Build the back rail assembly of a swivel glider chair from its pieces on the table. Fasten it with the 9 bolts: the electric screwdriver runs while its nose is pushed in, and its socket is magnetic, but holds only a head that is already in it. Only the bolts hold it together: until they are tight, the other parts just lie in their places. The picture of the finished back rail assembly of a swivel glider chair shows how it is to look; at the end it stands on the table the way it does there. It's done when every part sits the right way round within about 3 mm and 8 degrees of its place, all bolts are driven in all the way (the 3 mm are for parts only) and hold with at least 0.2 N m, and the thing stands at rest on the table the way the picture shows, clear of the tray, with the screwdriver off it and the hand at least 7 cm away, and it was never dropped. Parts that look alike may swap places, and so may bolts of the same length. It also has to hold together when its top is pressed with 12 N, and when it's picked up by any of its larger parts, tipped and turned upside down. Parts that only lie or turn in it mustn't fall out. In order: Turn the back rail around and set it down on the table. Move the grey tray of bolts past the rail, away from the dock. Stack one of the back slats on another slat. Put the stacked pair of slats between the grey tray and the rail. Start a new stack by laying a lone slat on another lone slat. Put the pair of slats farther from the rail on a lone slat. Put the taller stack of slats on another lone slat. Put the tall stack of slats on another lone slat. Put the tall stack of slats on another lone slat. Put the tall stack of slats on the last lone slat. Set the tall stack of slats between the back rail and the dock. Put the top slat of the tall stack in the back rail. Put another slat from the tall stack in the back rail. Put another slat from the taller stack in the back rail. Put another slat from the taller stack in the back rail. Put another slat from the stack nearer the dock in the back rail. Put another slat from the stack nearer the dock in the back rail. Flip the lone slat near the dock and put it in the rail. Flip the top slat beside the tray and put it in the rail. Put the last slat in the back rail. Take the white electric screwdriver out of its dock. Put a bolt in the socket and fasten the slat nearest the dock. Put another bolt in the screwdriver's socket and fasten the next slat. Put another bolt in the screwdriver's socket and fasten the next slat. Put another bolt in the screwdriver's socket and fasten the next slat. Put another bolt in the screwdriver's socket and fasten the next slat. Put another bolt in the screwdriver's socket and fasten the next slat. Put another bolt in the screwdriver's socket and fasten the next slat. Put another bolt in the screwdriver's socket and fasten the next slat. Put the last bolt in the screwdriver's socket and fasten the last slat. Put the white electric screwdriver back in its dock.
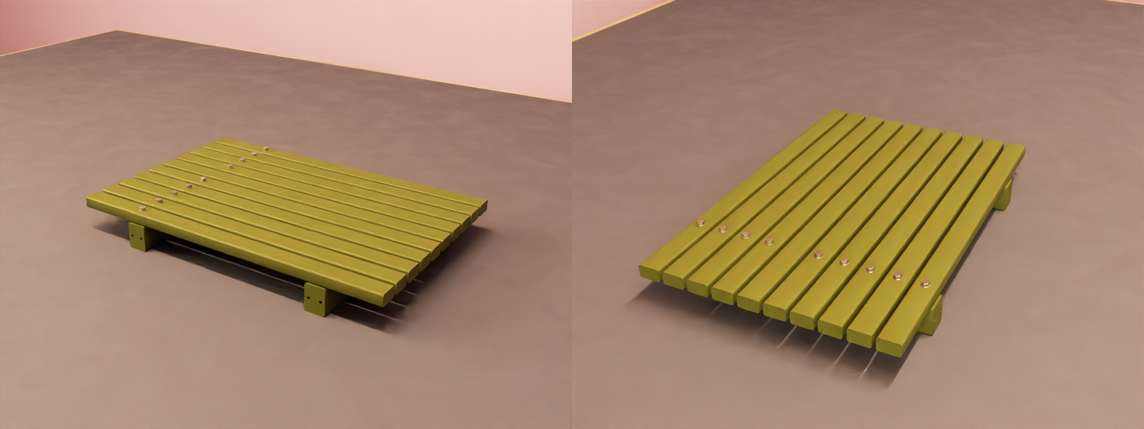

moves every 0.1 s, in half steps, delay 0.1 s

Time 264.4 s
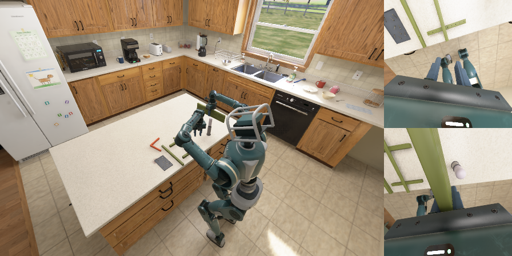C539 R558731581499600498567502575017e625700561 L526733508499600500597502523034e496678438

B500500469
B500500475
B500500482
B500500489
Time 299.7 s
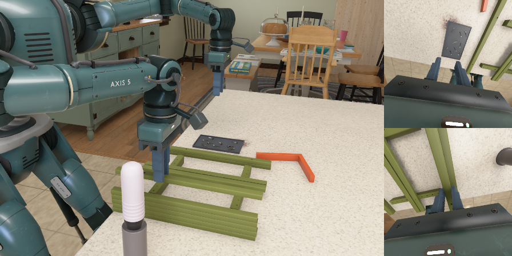C521 R491586411500600502471502404017e438528358 L524570512500600502471502404034e482506572

R543468571500500498500
R534478557
R523486536e525488532
R511492516
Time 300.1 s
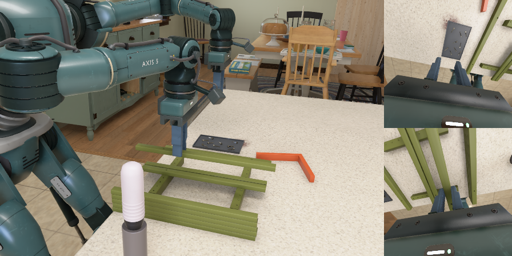C521 R499580424500600502471502404017e449526370 L524570512500600502471502404034e482506572

hold
hold
hold
hold
hold
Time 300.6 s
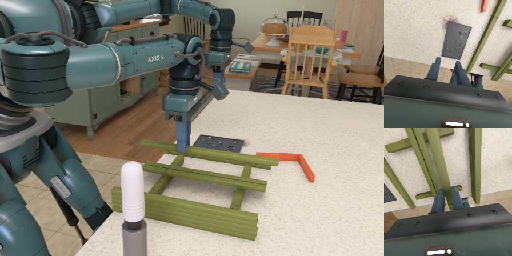C521 R501579427500600502471502404017e451525372 L524570512500600502471501404034e482505572

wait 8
R497510507
R493526516500500502500
R489550529501500506500
R487570537504500507500
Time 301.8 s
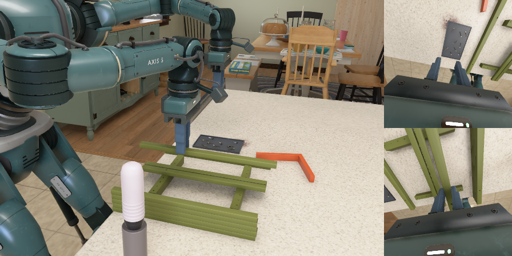C521 R500581429499600502471502404017e451526372 L524570512500600502471502404034e482505572

R487574535
R492560522500500502500
R496542509
R501526504
